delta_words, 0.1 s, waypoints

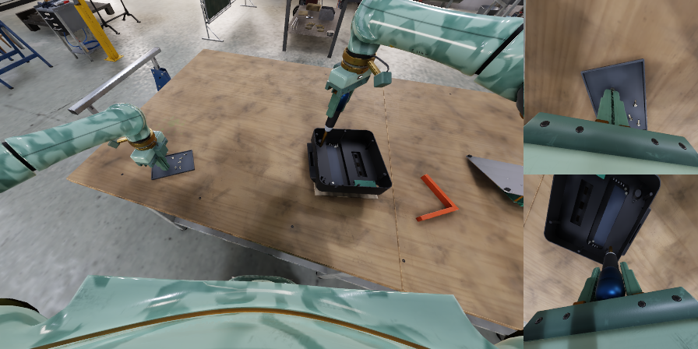R 218 334 435, 0 100 0, -81 0 -58, 35. L -347 514 358, 0 100 -1, 13 1 99, 2. Base. Head 3 58. Camera 529, 0 85 53, 100 0 0

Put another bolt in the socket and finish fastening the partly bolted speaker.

R down 6 tipnear 1 close 9 L up 1 tipaway 0 close 2 B500501501 E497499
